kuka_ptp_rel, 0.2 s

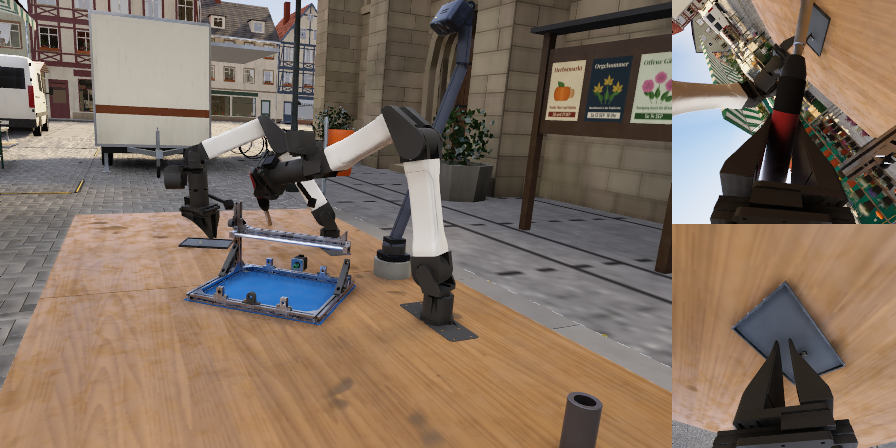R joints -17 33 82 68 96 33, 409 -399 32, -8 -8 -99, 76 64 -11, 13. L joints 60 12 108 -16 94 42, 319 -184 203, 55 -80 -24, 54 56 -63, 31. Camera 655 1112 408, -39 -90 -21, -92 39 5

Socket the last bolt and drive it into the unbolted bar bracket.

R: PTP_REL {A1 -0.70, A2 -0.75, A3 0.76, A4 -0.53, A5 -0.56, A6 6.89}
L: GRIP(21.0)
